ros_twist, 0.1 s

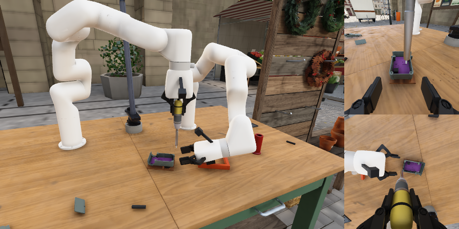R 424 82 258, -1 0 -100, -33 -94 0, 31. L 448 109 58, -47 -83 -29, -87 49 0, 77. Camera 1054 -230 480, -86 39 -33, 41 91 3

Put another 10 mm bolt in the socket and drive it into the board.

right_twist: {linear: {x: -0.072, y: -0.079, z: -0.066}, angular: {x: 0.01, y: 0.00, z: -0.32}}
right_gripper: {position: 0.000}
left_twist: {linear: {x: -0.048, y: -0.086, z: -0.053}, angular: {x: 0.13, y: -0.04, z: -0.02}}
left_gripper: {position: 0.077}
